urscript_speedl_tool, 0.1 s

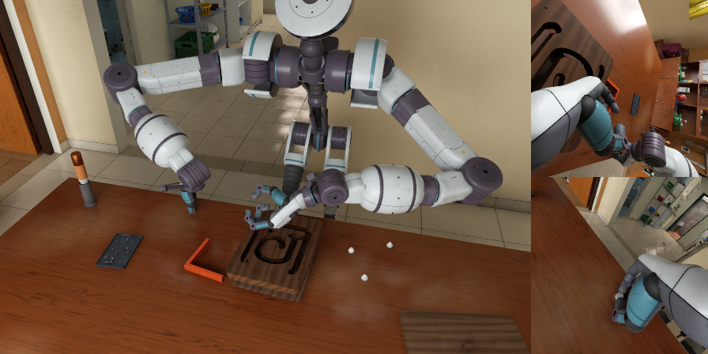R -289 972 1235, 0 100 0, -24 0 97, 2, tips 24 41 133, 27 72 135, 9 55 81. L -62 780 1013, -88 0 47, 33 -71 62, 16, tips 24 -33 133, 26 -83 136, 8 -55 93. Base. Camera 971, -1 56 83, 100 2 0

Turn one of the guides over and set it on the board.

speedl(in_tool([0.000, 0.000, 0.000, 0.00, 0.00, 0.00]), a=5) # right
rq_move(254) # right
set_thumb([0.000, 0.000, 0.000]) # right
set_index([0.000, 0.000, 0.000]) # right
set_middle([0.000, 0.000, 0.000]) # right
speedl(in_tool([0.000, 0.000, 0.000, 0.00, 0.00, 0.00]), a=5) # left
rq_move(222) # left
set_thumb([0.000, 0.000, 0.000]) # left
set_index([0.000, 0.000, 0.000]) # left
set_middle([0.000, 0.000, 0.000]) # left
set_base([0.000, 0.000, 0.00])
